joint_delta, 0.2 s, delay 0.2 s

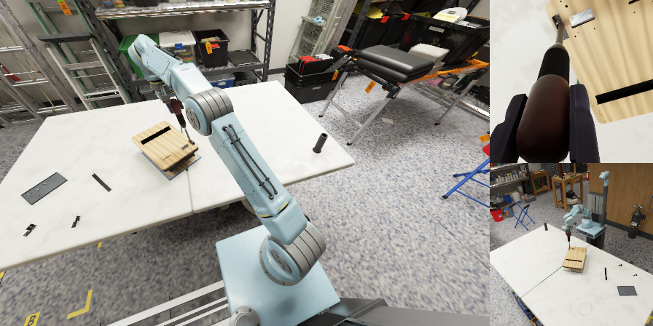R joints -21 50 5 38 -46 119 -35, 657 239 290, -7 -5 -100, -31 95 -3, 34. Torso joints 452. Base. Camera 11 159 673, 59 -21 -78, -34 -94 0

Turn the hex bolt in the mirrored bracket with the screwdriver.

R500494505512500484483491
